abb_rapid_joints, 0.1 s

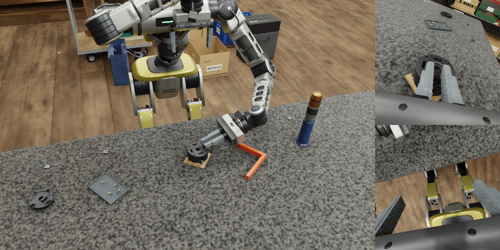R joints 106 7 -68 106 -67 107 -74, 277 29 350, 0 1 -100, 0 -100 -1, 110. L joints 24 33 -38 89 110 -52 108, 454 40 71, 15 -95 -27, -98 -18 8, 13. Torso joints 379. Base. Camera 1242 -236 842, -74 20 -64, 25 97 1
T_ROB_R: MoveAbsJ [106.5,6.9,-68.0,105.7,-66.7,107.4,-74.5], vmax, fine, tool0;
T_ROB_R: g_MoveTo 110.0;
T_ROB_L: MoveAbsJ [24.0,32.9,-38.4,89.0,109.6,-52.0,107.6], vmax, fine, tool0;
T_ROB_L: g_MoveTo 13.0;
Set_torso [379.0];
Set_base [0.0,0.0,0.0];

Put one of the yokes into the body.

T_ROB_R: MoveAbsJ [106.4,7.0,-68.0,105.6,-66.8,107.4,-74.6], vmax, fine, tool0;
T_ROB_L: MoveAbsJ [23.6,32.3,-37.8,88.2,110.1,-51.8,106.2], vmax, fine, tool0;
T_ROB_L: g_MoveTo 0.2;
Set_base [0.1,0.0,0.0];
